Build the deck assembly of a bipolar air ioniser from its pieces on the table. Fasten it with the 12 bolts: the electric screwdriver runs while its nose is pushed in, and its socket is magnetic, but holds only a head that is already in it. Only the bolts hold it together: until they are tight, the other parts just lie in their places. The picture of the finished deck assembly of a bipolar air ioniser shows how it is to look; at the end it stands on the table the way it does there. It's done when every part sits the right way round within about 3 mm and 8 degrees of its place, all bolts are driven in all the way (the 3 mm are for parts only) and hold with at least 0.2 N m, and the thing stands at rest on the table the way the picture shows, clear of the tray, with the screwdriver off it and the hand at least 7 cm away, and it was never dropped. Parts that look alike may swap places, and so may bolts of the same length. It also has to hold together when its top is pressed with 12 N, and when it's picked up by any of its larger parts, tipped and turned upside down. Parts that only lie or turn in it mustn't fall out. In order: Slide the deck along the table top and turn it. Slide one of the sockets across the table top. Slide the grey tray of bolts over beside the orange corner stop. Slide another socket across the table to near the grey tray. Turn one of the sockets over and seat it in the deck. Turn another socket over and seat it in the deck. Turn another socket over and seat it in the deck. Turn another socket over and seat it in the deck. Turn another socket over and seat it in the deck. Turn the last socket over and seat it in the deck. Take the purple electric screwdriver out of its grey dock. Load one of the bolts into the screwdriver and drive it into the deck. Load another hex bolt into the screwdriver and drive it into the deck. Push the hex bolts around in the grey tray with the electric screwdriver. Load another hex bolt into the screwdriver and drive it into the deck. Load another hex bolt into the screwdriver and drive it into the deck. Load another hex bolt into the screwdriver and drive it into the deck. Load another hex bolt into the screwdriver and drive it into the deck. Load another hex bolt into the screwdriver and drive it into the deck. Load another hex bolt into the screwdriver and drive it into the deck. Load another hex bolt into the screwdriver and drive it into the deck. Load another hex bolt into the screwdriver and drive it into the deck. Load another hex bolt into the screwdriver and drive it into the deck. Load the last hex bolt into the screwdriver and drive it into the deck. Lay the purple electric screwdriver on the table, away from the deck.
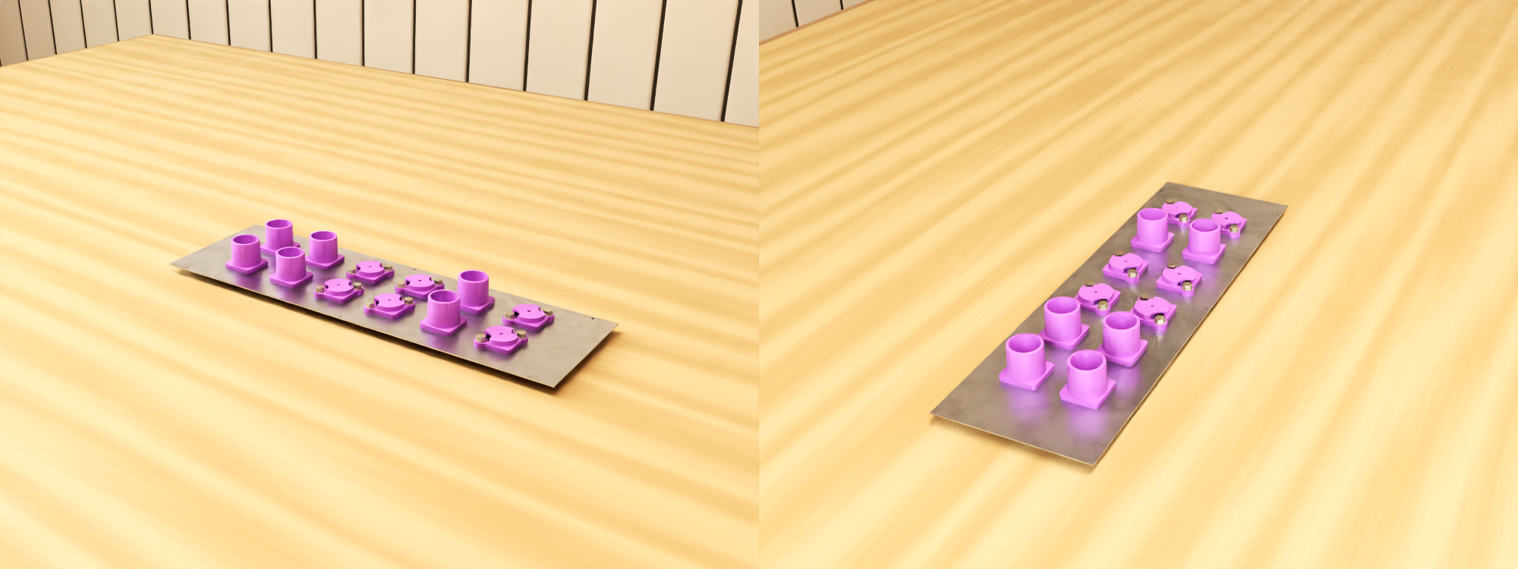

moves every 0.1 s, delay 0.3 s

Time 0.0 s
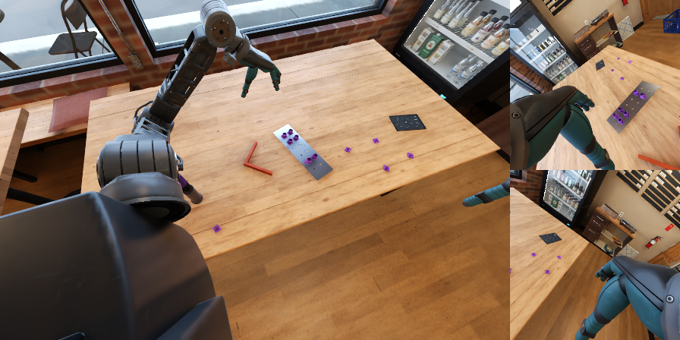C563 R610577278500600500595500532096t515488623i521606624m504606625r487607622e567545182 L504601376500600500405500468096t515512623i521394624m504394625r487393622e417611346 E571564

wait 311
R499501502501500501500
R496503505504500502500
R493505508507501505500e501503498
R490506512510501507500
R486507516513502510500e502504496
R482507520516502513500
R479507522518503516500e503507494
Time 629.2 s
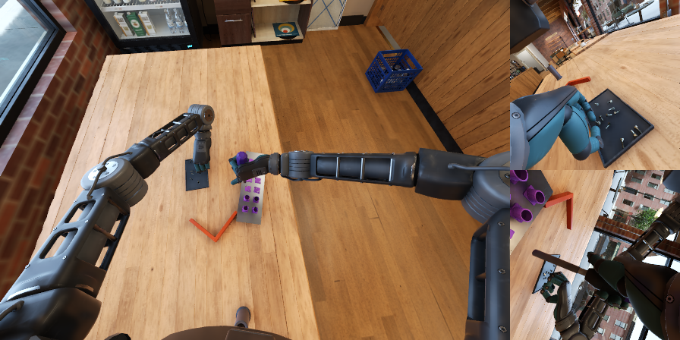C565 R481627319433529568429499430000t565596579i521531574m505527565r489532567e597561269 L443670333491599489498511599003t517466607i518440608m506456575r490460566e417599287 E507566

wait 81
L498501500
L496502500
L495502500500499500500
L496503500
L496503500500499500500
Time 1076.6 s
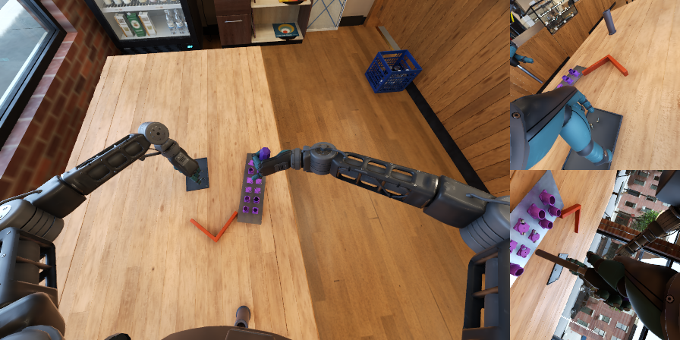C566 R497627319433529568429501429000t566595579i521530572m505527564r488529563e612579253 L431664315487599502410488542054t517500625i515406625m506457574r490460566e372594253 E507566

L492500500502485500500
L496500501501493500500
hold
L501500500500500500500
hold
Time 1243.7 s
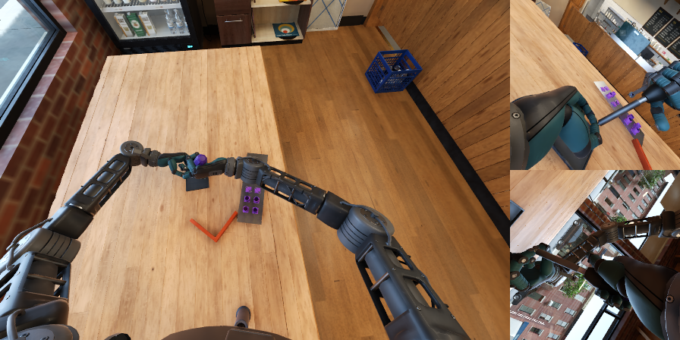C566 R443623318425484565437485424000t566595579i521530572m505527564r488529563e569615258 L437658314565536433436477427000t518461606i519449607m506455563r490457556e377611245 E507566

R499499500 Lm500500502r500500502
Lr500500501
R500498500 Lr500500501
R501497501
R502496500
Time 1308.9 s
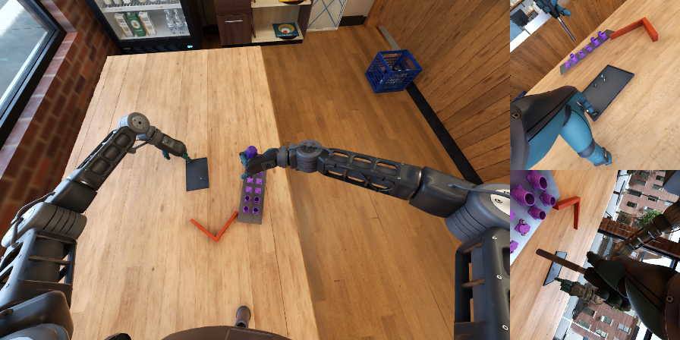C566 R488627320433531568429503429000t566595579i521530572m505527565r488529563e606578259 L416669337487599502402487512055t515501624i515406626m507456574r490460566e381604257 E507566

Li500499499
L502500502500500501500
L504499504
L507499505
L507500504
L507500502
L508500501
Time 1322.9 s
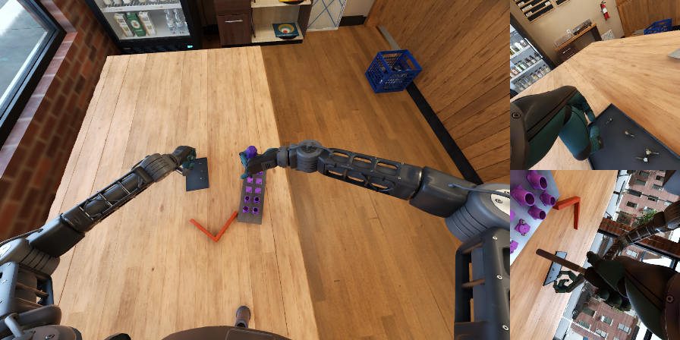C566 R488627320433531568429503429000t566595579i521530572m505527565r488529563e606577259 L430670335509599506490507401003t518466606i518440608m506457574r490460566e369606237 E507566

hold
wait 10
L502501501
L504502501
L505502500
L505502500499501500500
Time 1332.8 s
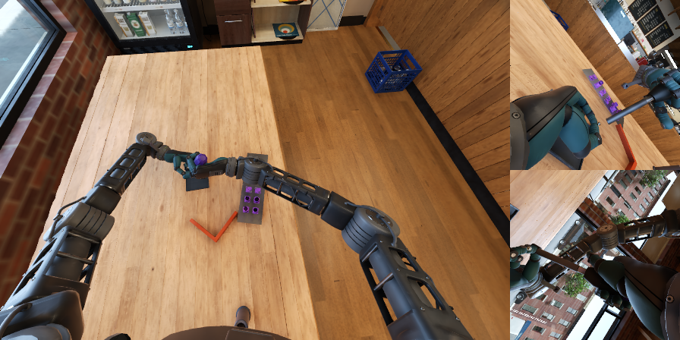C566 R444620317426485565436486424000t566595579i521530572m505527565r488529563e571615257 L438659314549517414420470448000t518461606i519449607m506455563r490457556e391613260 E507566

hold
hold
hold
hold
hold
hold
hold
hold
hold
hold
hold
hold
hold
hold
hold
R500499500
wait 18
R500501501 L500500500502497499500
R501503502 L499500500503493499500
R500504501 L498499500504492499500
R499503501 L499498500504492498500
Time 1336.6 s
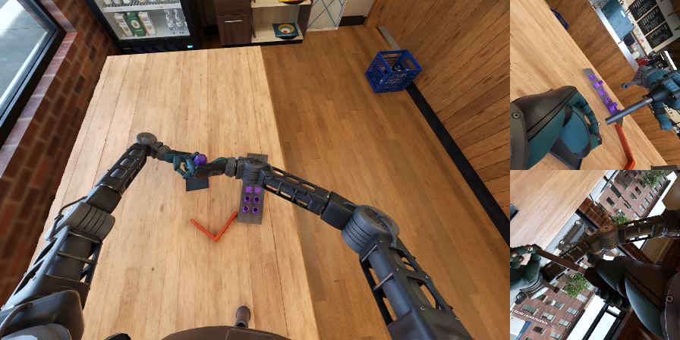C566 R444620317426485565436486424000t566595579i521530572m505527565r488529563e571615257 L438659314549517415420471448000t518461606i519449607m506455563r490457556e390614259 E507566

R499502502 L500499500504491498500t501496499
R499502502 L499500500504492499500
R499501500 L499500499502495499500
hold
hold
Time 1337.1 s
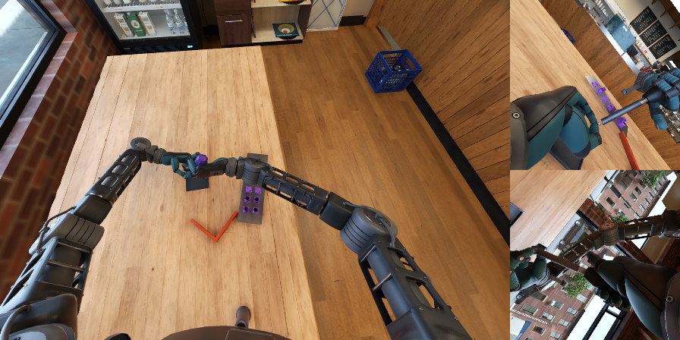C566 R444622318426485565436486424000t566595579i521530572m505527565r488529563e570616257 L438659314562522425428477434000t518461606i519449607m506455563r490457556e383614250 E507566

hold
hold
hold
hold
L500500501
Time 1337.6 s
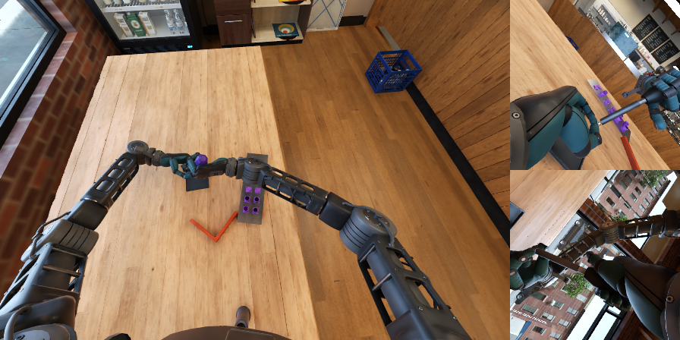C566 R444622318426485565436486424000t566595579i521530572m505527565r488529563e570616257 L438659314564522427430478432000t518461606i519449608m506455563r490457556e383615249 E507566

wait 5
R499500500
R498500501
hold
R499501501
hold
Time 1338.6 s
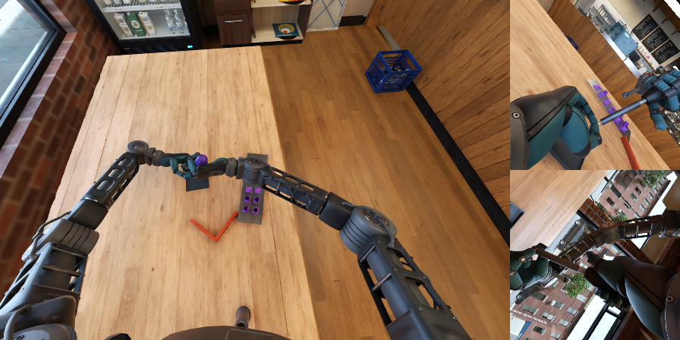C566 R444623318426485565436486424000t566595579i521530572m505527565r488529563e570616257 L438659314564522427430478432000t518461606i519449608m506455563r490457556e383615249 E507566

hold
hold
R500500501
hold
R499500500
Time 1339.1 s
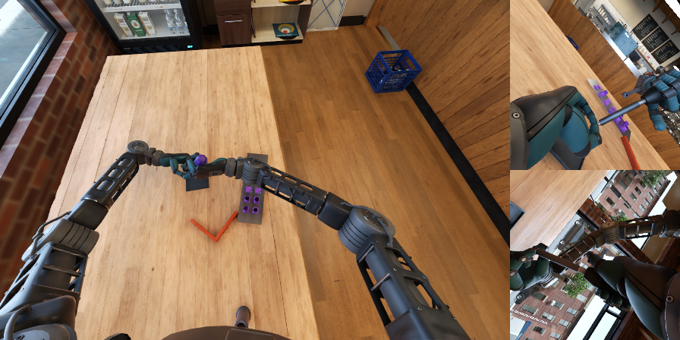C566 R444623318426485565436486424000t566595579i521530572m505527565r488529563e569616257 L438659314564522427430478432000t518461606i519449608m506455563r490457556e383615249 E507566

L500500500501498500500
R500500499 L499500499502496500500e491497492
L499499499503495499500
R500500501 L499499500503495499500
L500500500501498500500
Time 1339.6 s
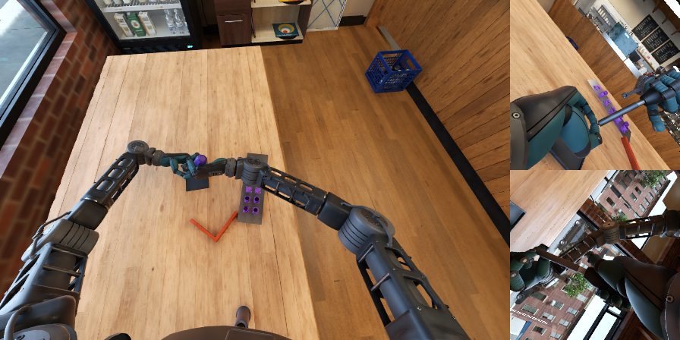C566 R444623318426486565436486424000t566595579i521530572m505527565r488529563e569616257 L438658314566523428431479430000t518461606i519449608m506455563r490457556e381614248 E507566

R500499501 L501500500498503500500
R499498501 L501500501497505501500
R499499501 L501500501498505501500
L500500500498505501500
R500500499 L500500499497505501500t500496498
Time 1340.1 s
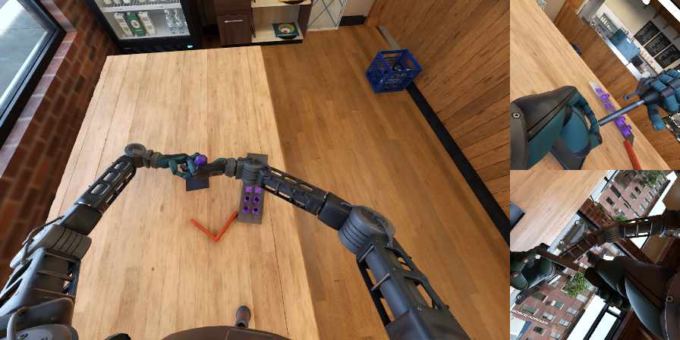C566 R444623318426486565436486424000t566595579i521530572m505527565r488529563e569616257 L438658314567523430433480429000t518461606i519449608m506455563r490457556e381614248 E507566

R501500500 L501500500497505501500
L501500501498505501500
L501500501
R499499501 L500500500499502500500
hold
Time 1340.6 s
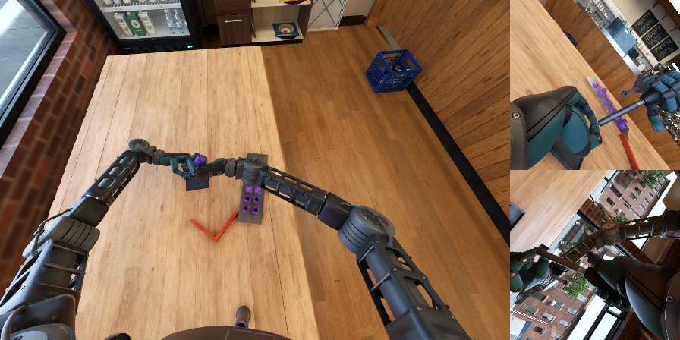C566 R444623318426486565436486424000t566595579i521530572m505527565r488529563e569616257 L438658314559521422426475437000t518461606i519449608m506455563r490457556e385614253 E507566

L500500500500500500500
R501497501 Lt500498499i501503498
R501496500 Lm500500502r500501501
R502495500 Lr500501502
R502494500 Li501504497m500500502
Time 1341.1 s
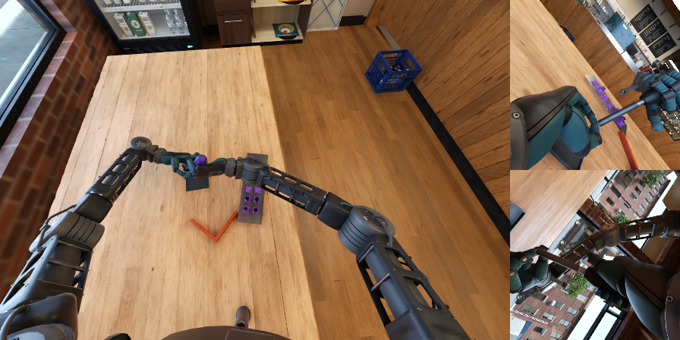C566 R444623318426486565436486424000t566595579i521530572m505527565r488529563e569616257 L438658314558520421425475438000t518461606i519449608m506455563r490457556e385614254 E507566

R502494499 Lt500495498i501505497
R502495499 Lt500495498i500504498m500500499r500499499
R502496499
Li500504498m500500498r500499498
Lt501495497
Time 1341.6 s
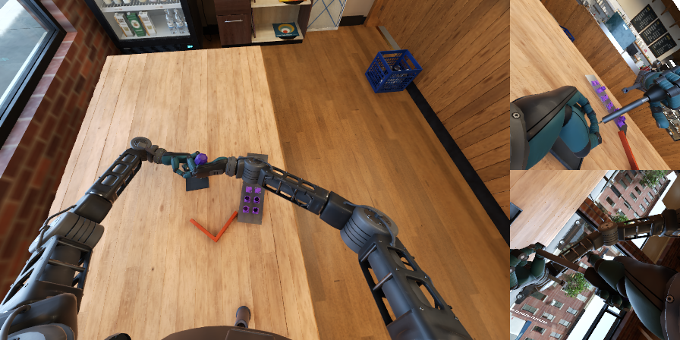C566 R445621318426486565436486424000t566595579i521530572m505527565r488529563e571615258 L438658313558520421425475438000t518460606i520450607m506455565r490458558e385614253 E507566

hold
hold
hold
Lm500499500
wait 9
R503499502499500498500 L500500502502501501500
R511498504497501494500 L498500505506502502500t501499499i500499499m500502503r500501503
R519498506496501489500 L502499508511504504500t500504500i499493500m500503506r500503507
R524502508494501486500 L513498511516505506500t501507501i499490501m500501509r500501507
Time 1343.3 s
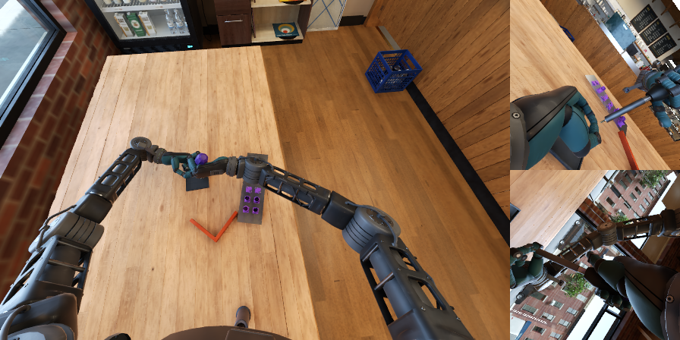C566 R445620317426486565436486424000t566595579i521530572m505527565r488529563e572614258 L438658314558521421425475438000t517460606i519450607m507455563r490457556e385614254 E507566

R526504509493502485500e526458515 L522497513520507507500t500506501m500500507r500501506
R526505509494502484500 L524498512522508508500r500501504
R528505509494501484500 L524499511522507508500m500500502
R533507509493501485500 L524499510521507508500m500500502
R537509508494502487500 L525498510521507508500
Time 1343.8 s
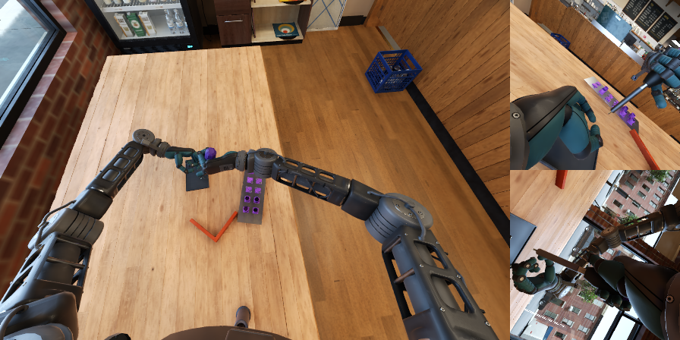C566 R456622321427508568432494427000t566595579i521530572m505527565r488529563e585596264 L443659319547547425421484440002t518466607i518440608m507457572r490459564e386611257 E507566

R540513506496501491500 L526498510522507508500e499494504
R538517504497500494500 L525498509522507508500
R531520502 L524499509521507508500
R522520501 L525499509521508508500
R512519501 L525500508522508508500
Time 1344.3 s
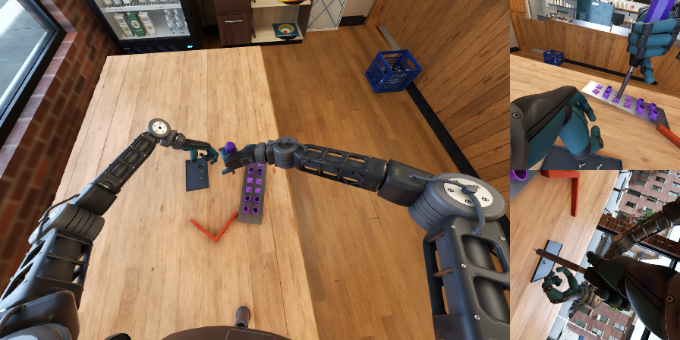C566 R478630331432529568430503429000t566595579i521530572m505527564r488529563e599583270 L458661331528580446415495447003t518466607i518440608m507457574r490460566e389611265 E507566

R503514501 L521500507518506506500
R499507500 L510500504510503503500
hold
L500500500
hold
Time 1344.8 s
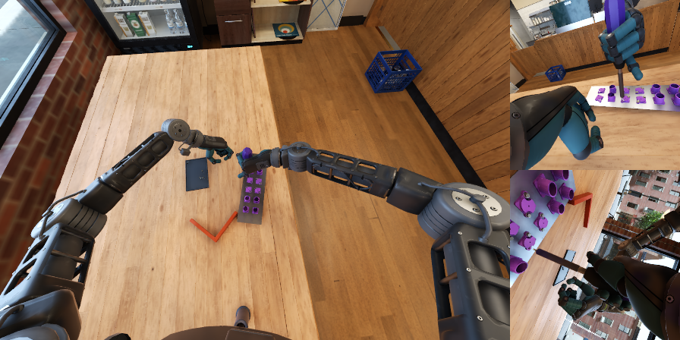C566 R484638325433531567430503429000t566595579i521530572m505527565r488529563e598586262 L468660331511596476409500458003t518466607i518440608m507457575r490460566e388609261 E507566

hold
hold
L499500500
hold
hold
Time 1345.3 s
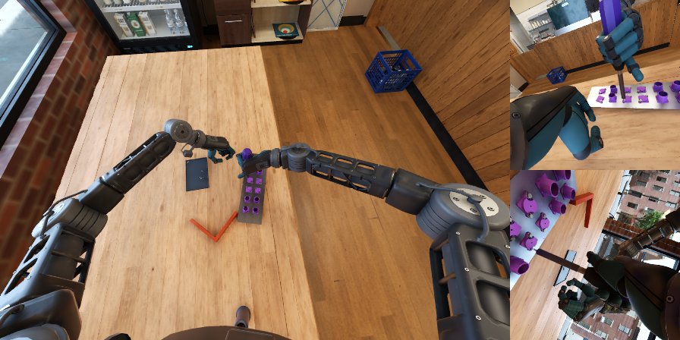C566 R484638325433531568430503429000t566595579i521530572m505527564r488529563e599586262 L468660331511597477409500458003t518466607i518440608m507457575r490460566e388609261 E507566

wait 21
R500500501
R501502501
R500502501
R500501500
R500500499
R501500499
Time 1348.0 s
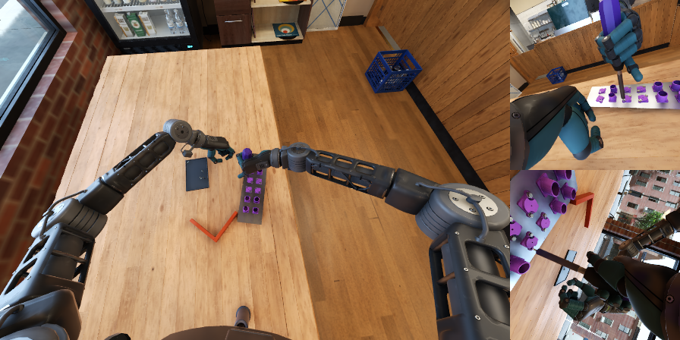C566 R484639326433531567430503429000t566595579i521530572m505527564r488529563e598586262 L468660331511597477409500458003t518466607i518440608m507457575r490460566e388609261 E507566

R502500500
R502500501
R501500502
R499500502
R498500500
